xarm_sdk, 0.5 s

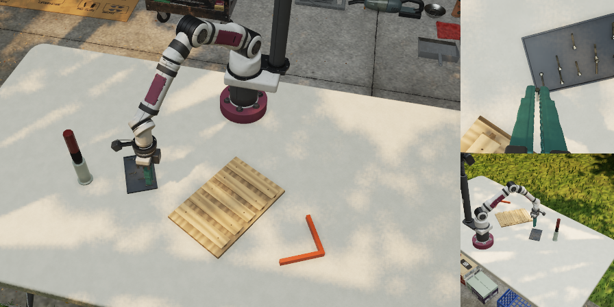R 421 -206 50, 2 -3 -100, -99 -11 -2, 6. Camera 1215 227 1241, -62 -14 -77, -23 97 1
arm.set_servo_cartesian([421.2, -205.7, 50.3, -179.1, -2.0, -83.6])
arm.set_gripper_position(64)

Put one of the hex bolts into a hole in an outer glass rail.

arm.set_servo_cartesian([400.7, -94.5, 68.4, -177.8, -23.3, -84.0])
arm.set_gripper_position(2)
